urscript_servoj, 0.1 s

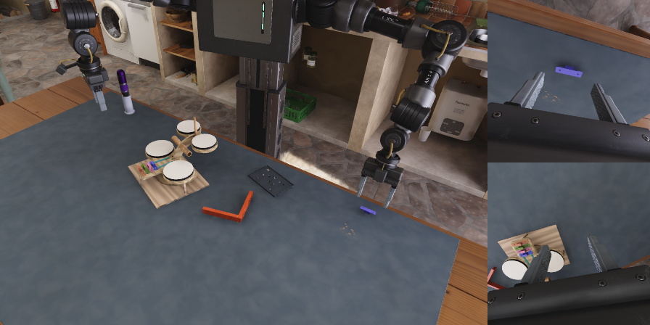R joints 110 53 -119 111 -74 6 3, 472 -388 257, 0 0 -100, -60 -80 0, 60. L joints 62 82 -103 101 -34 -11 90, 387 550 61, 27 -6 -96, 22 97 0, 76. Torso joints 808. Camera 1267 443 823, -73 -28 -62, -36 93 0
servoj([1.9182, 0.9302, -2.0759, 1.9437, -1.2903, 0.1098, 0.0523]) # right
rq_move(116) # right
servoj([1.0763, 1.4226, -1.7959, 1.7582, -0.5947, -0.1980, 1.5662]) # left
rq_move(79) # left
set_torso([0.808])

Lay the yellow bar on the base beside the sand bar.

servoj([1.0598, 1.4310, -1.8018, 1.7655, -0.5488, -0.2055, 1.5486]) # left
rq_move(72) # left
